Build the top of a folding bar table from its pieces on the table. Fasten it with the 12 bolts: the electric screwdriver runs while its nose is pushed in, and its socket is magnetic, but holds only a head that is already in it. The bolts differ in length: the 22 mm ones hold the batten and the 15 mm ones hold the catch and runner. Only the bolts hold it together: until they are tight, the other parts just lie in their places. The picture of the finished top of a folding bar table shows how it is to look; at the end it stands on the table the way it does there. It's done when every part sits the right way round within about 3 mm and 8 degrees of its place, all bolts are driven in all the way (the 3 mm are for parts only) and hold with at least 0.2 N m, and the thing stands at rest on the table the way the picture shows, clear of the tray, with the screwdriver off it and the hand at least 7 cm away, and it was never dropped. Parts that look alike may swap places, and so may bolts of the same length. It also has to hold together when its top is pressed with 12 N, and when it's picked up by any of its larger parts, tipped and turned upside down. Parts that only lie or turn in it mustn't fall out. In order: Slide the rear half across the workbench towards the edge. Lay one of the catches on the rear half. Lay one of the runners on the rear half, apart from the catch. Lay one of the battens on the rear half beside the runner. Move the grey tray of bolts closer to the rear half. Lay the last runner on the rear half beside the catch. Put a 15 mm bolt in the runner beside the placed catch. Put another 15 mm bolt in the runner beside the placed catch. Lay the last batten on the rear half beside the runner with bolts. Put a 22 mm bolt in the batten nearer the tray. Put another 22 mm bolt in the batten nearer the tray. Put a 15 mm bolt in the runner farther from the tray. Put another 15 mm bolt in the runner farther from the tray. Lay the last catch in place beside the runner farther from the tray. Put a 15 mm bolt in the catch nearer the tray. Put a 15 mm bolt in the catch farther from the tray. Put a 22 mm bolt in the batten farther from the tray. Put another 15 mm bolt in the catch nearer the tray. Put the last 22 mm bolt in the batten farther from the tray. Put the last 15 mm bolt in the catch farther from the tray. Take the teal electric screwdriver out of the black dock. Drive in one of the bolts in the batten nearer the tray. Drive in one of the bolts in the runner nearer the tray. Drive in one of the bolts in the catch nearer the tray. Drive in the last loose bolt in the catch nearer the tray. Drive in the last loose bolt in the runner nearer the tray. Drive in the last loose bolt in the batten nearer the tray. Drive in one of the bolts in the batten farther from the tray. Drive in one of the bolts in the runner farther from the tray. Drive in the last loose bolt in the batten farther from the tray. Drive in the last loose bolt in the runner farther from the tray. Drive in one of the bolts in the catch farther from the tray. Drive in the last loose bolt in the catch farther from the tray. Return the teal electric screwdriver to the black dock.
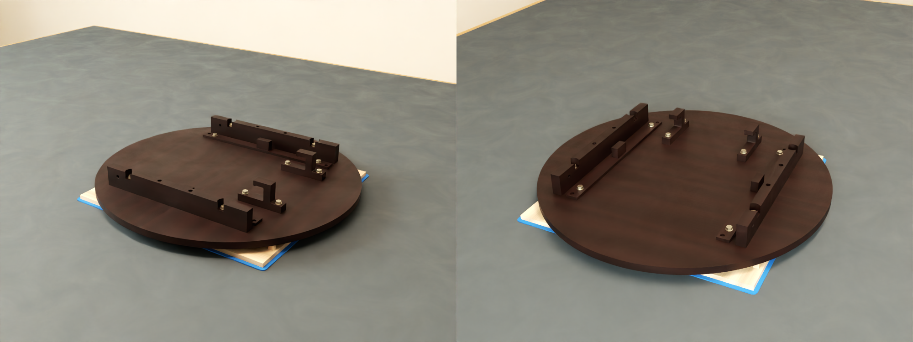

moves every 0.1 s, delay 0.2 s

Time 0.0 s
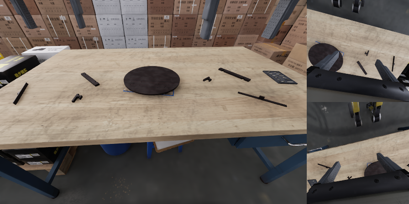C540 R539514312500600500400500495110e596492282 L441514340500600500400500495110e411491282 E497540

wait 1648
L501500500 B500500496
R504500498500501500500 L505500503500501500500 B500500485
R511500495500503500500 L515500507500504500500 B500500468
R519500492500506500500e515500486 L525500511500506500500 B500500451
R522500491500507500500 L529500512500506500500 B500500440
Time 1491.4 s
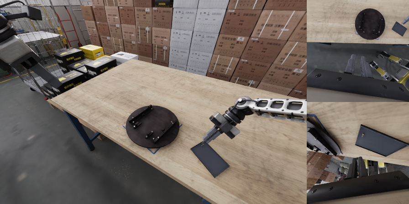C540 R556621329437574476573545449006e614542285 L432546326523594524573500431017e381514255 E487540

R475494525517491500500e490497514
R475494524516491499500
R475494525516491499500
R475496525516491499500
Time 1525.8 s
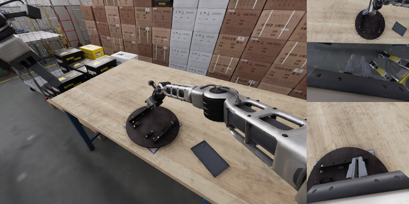C540 R494628393462585536569500573006e547555314 L432545326523594524573500431017e381514255 E487540

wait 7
R500501500
R499499500
R499498500
hold
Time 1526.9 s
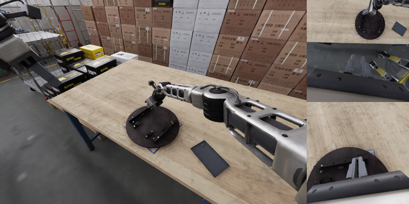C540 R494628393462585536569500573006e547555314 L432545326523594524573500431017e382514255 E487540

R500500499
R500502499
R500502500
R500503500
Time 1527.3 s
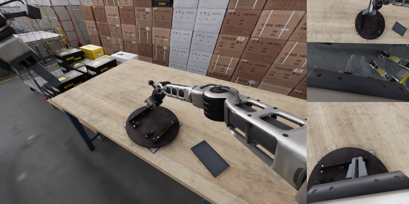C540 R494628393462585536569500573006e547555314 L432545326523594524573500431017e382514255 E487540

hold
hold
hold
hold
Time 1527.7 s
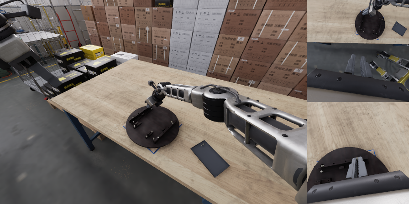C540 R494628393462585536569500573006e547555314 L432545326523594524573500431017e381514255 E487540

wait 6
R500501500
R499499500
R500498500
R501498501
hold
R500502501
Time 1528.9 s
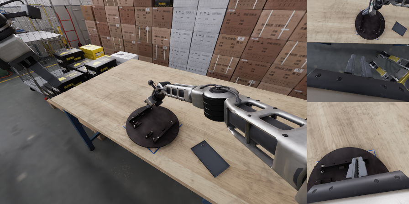C540 R494628393462585536569500573006e547555314 L432545326523594524573500431017e382514255 E487540

R499503500
R499503500
hold
hold
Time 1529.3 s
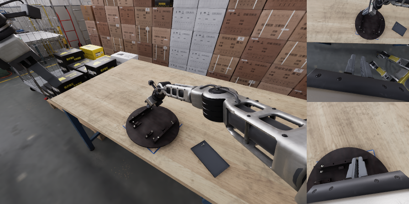C540 R494628393462585536569500573006e546555314 L432545326523594524573500431017e382514255 E487540

hold
hold
hold
hold
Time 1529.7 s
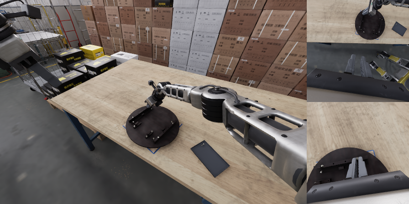C540 R494628394462585536569500573006e546556314 L432545326523594524573500431017e381514255 E487540

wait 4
R500500499
R500499499
R501498500
R501497501
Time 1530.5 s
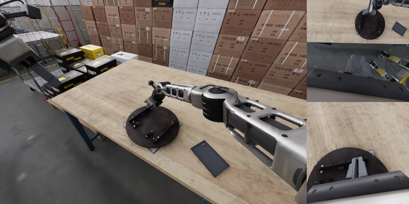C540 R493628393462585536569500573006e547555314 L432545326523594524573500431017e382514255 E487540

hold
hold
R500499500
hold
hold
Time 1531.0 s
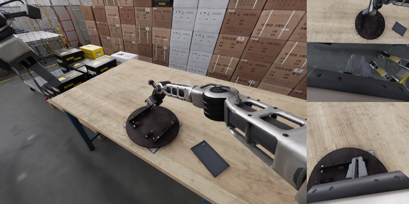C540 R494627393462585536569500573006e547555314 L432545326523594524573500431017e382514255 E487540

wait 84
R500501501
R501502501
R500503500
hold
